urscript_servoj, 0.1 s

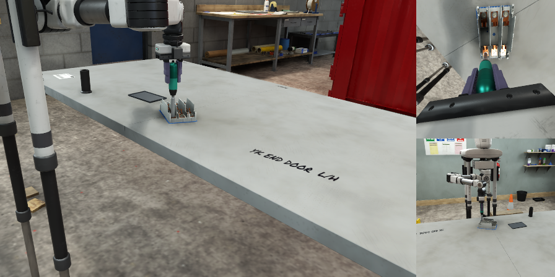R joints 82 94 -91 130 -87 86 -28, 594 -108 916, 1 0 -100, 97 -26 1, 30. Torso joints 652. Base. Camera -193 -1081 1210, 65 65 -38, 72 -70 4
servoj([1.4321, 1.6479, -1.5863, 2.2629, -1.5227, 1.5004, -0.4833])
rq_move(185)
set_torso([0.652])
set_base([0.000, 0.000, 0.0000])

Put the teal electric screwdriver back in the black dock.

servoj([1.4309, 1.6513, -1.5846, 2.2598, -1.5137, 1.5062, -0.4854])
rq_move(254)
set_base([0.000, 0.000, -0.0001])
